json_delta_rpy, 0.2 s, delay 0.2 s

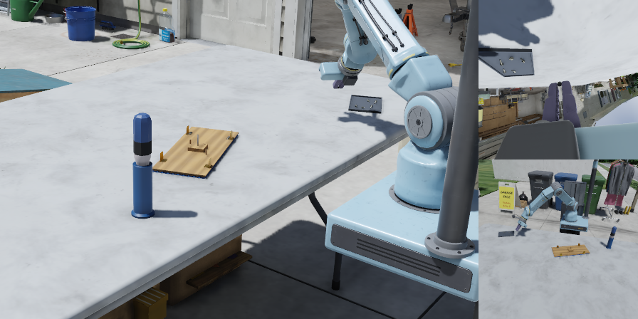R 544 -461 87, 50 -43 -75, 65 76 0, 6. Base. Camera -467 1405 680, 55 -75 -37, -80 -60 4

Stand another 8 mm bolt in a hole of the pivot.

{"arm": {"position": {"x": 8.8, "y": 39.4, "z": 0.3}, "rotation": {"roll": 2.9, "pitch": 4.0, "yaw": 4.1}, "grip": 0.01}}
